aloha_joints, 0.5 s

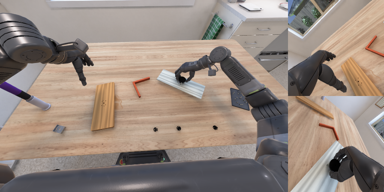R joints 53 53 -42 88 91 -73 -45, 518 -279 78, 1 1 -100, 41 91 1, 41, tips 15 18 124, 21 74 126, 3 75 125, -12 67 122, -28 88 110. L joints 85 60 -61 129 65 -94 62, 439 225 241, 0 0 -100, -100 -1 0, 96, tips 15 12 123, 21 -106 124, 4 -106 125, -13 -107 122, -28 -104 102. Torso joints 238. Base. Head -3 53. Camera 110 -5 552, 53 -4 -85, -6 -100 1
[1.492, 1.048, -1.058, 2.251, 1.139, -1.636, 1.091, 1.00, 0.015, 0.012, 0.123, 0.021, -0.106, 0.124, 0.004, -0.106, 0.125, -0.013, -0.107, 0.122, -0.028, -0.104, 0.102, 0.933, 0.926, -0.739, 1.528, 1.591, -1.266, -0.792, 0.43, 0.015, 0.018, 0.124, 0.021, 0.074, 0.126, 0.003, 0.075, 0.125, -0.012, 0.067, 0.122, -0.028, 0.088, 0.110, 0.238, 0.000, 0.000, 0.000, -0.059, 0.922]

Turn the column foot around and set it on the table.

[1.492, 1.049, -1.058, 2.253, 1.140, -1.636, 1.091, 1.00, 0.015, 0.012, 0.123, 0.021, -0.106, 0.124, 0.004, -0.106, 0.125, -0.013, -0.107, 0.122, -0.028, -0.104, 0.102, 1.074, 0.776, -0.780, 1.215, 1.694, -1.569, -1.309, 0.28, 0.017, 0.044, 0.118, 0.020, 0.059, 0.122, 0.004, 0.064, 0.121, -0.012, 0.067, 0.122, -0.028, 0.089, 0.109, 0.238, 0.000, 0.000, 0.000, -0.059, 0.922]
